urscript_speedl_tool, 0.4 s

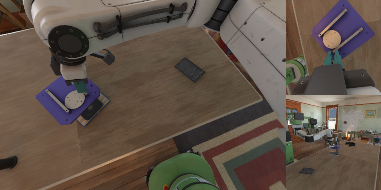R -208 316 153, -28 94 -21, -36 10 93, 11. Base. Head -20 68. Camera 501, 0 93 37, 100 0 0

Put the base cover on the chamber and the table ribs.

speedl(in_tool([0.000, 0.000, 0.000, 0.00, 0.00, 0.00]), a=5)
rq_move(225)
set_base([0.000, 0.089, 0.000])
set_head([0.00, 0.00])
